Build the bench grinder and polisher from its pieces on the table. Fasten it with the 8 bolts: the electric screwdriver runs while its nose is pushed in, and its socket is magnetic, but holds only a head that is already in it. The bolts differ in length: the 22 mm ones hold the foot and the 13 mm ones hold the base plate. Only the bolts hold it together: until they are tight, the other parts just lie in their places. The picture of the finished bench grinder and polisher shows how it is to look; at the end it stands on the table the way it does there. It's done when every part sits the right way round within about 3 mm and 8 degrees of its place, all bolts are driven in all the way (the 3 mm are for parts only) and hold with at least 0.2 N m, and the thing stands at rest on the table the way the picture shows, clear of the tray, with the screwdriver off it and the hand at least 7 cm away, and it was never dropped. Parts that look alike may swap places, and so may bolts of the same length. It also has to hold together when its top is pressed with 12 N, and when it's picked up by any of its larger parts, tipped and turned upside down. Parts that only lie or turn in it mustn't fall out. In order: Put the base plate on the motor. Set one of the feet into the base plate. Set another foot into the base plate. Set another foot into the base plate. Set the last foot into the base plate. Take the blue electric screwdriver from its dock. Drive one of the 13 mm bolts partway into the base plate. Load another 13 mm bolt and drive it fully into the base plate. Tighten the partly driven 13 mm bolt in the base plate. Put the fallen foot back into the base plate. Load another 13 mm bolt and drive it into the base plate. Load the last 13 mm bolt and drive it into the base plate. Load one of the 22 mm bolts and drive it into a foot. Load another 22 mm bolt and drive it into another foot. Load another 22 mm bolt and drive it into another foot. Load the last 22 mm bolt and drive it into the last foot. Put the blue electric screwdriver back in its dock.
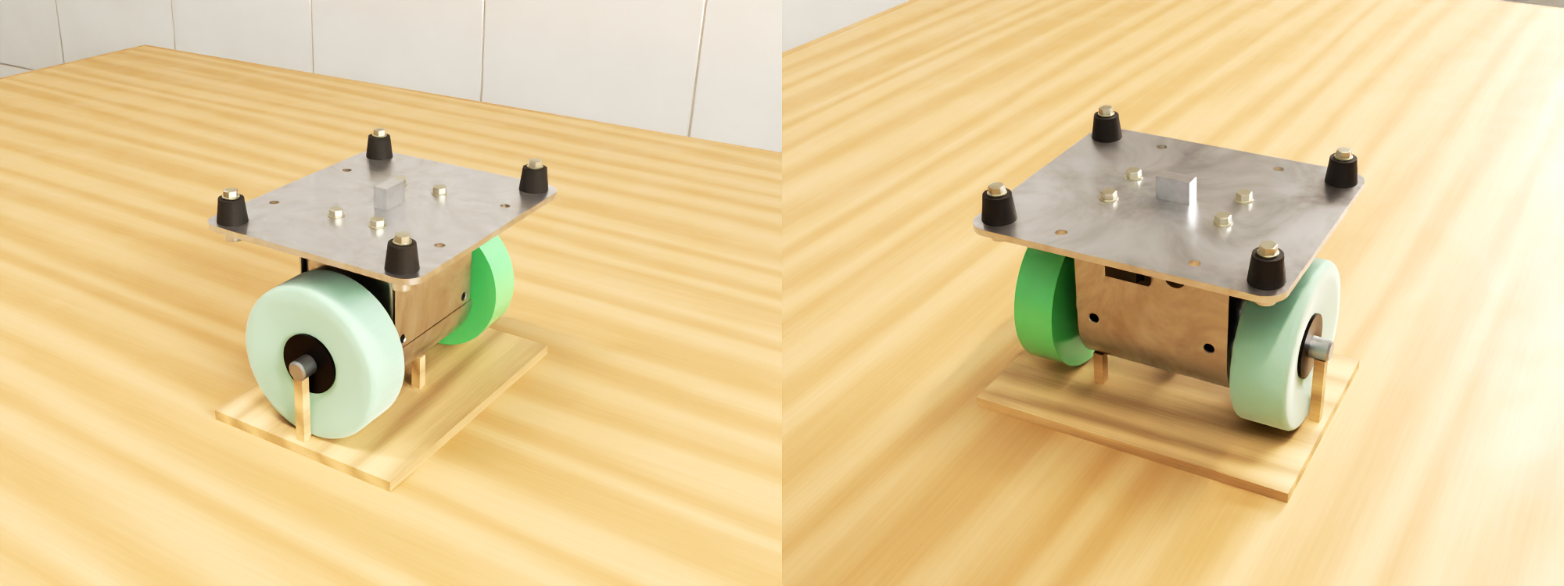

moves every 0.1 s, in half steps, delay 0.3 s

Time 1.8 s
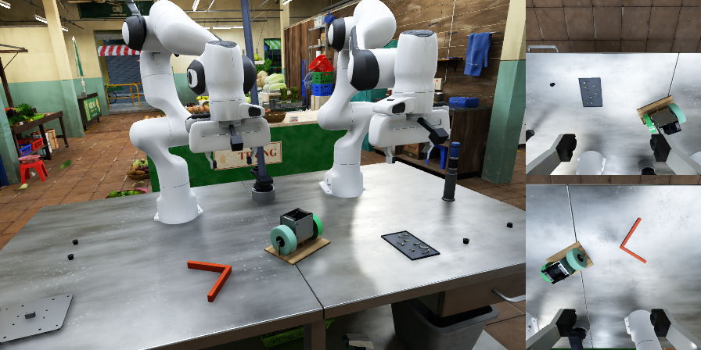C518 R477559454500600500403500474080e413470549 L586559449500600500403500474080e585476565

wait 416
R498500499500500500460 L501500502500500500460
R489500501500504500460 L508500509500496500460
R475500501500510500460 L518500516500488500460
R454502499500516500461 L533500531500480500467
R435502500500524500500 L545500547500472500500
R415500500500532500500 L556500556500466500500
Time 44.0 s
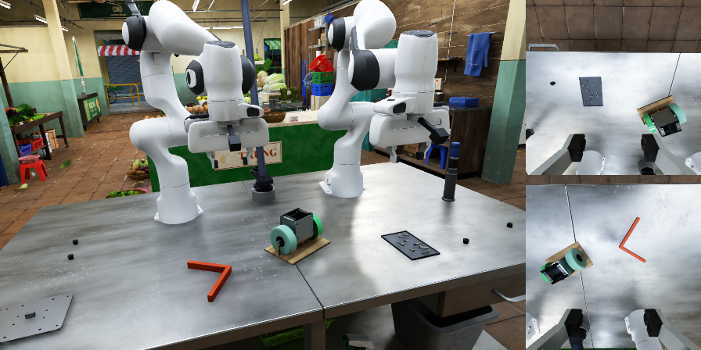C518 R475559455500600500403500476059e413470549 L587559450500600500404500472053e585475566

R402500498500536500500 L560502564500464500500
R398502499500538500500 L564502565500462500500
R398500499500538500500 L562500564500462500500
R398500499500538500500 L562500566500462500500
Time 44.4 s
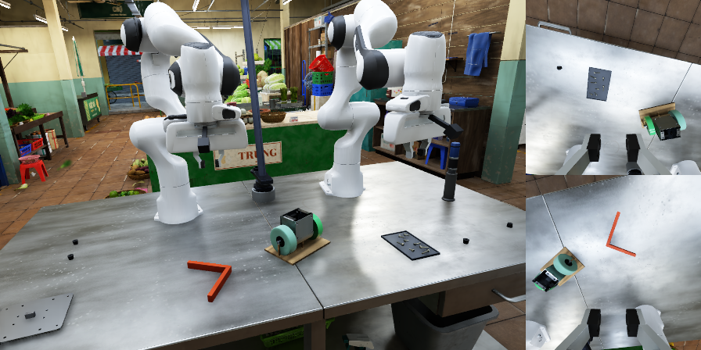C518 R460559454500600500400500496027e409471555 L597560460501600500412500452027e586473573

R398502499499538502500 L561500568500462500500
R398502499499538502500 L564500567502462501500
R396500498501536502500 L564500565502462501500
R394500498502536501500 L562500564500462500500
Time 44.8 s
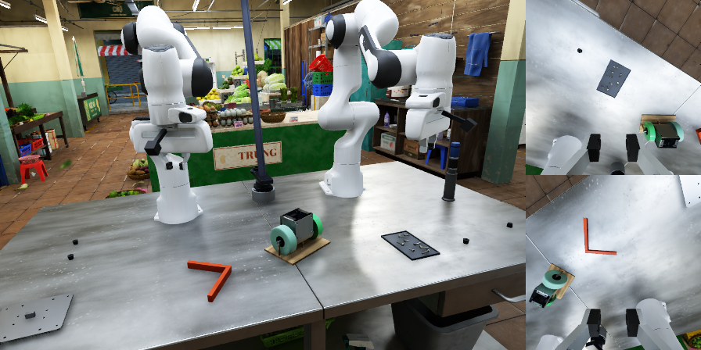C518 R438559454501600500403501524027e406472563 L610560475500600499430499429027e586471585

R396500498500538500500 L562502564500462500500
R396500498499538502500 L562502564502464501500
R396502498499538502500 L564502565502464499500
R396502498499538502500 L564500565501462498500
